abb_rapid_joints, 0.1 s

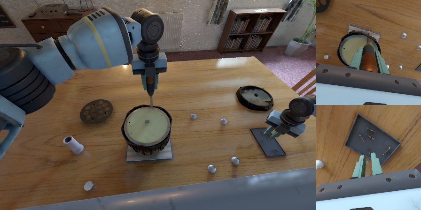R joints 93 80 -103 89 88 -61 58, 387 -562 64, 0 0 -100, -75 -66 0, 16. L joints 111 1 -86 64 90 -95 63, 542 -29 287, 1 0 -100, 0 -100 0, 30. Torso joints 470. Base. Camera 148 -10 626, 65 -8 -75, -12 -99 0
T_ROB_R: MoveAbsJ [92.7,80.5,-103.5,88.8,87.9,-61.3,57.7], vmax, fine, tool0;
T_ROB_R: g_MoveTo 16.2;
T_ROB_L: MoveAbsJ [110.9,1.2,-85.9,63.7,90.2,-94.5,62.7], vmax, fine, tool0;
T_ROB_L: g_MoveTo 30.2;
Set_torso [470.0];
Set_base [0.0,0.0,0.0];

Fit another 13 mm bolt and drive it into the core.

T_ROB_R: MoveAbsJ [92.7,80.6,-103.4,88.9,87.8,-61.4,57.7], vmax, fine, tool0;
T_ROB_L: MoveAbsJ [111.1,1.5,-85.8,64.4,90.1,-94.9,62.9], vmax, fine, tool0;
T_ROB_L: g_MoveTo 0.0;
